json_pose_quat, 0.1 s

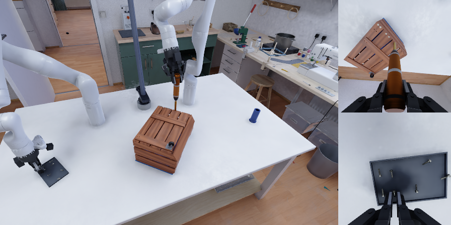R 348 -612 28, 0 0 -100, 92 40 0, 8. L 298 114 367, 49 6 -87, -13 99 0, 31. Camera 1016 -216 807, -71 29 -64, 36 93 3
{"right": {"position": [0.348, -0.612, 0.028], "rotation": [0.001, 0.546, 0.838, 0.001], "gripper": 0.008}, "left": {"position": [0.298, 0.114, 0.367], "rotation": [0.252, -0.065, 0.965, 0.015], "gripper": 0.031}}

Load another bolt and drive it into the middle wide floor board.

{"right": {"position": [0.348, -0.612, 0.027], "gripper": 0.003}, "left": {"position": [0.298, 0.114, 0.361], "rotation": [0.251, -0.066, 0.966, 0.015], "gripper": 0.001}}
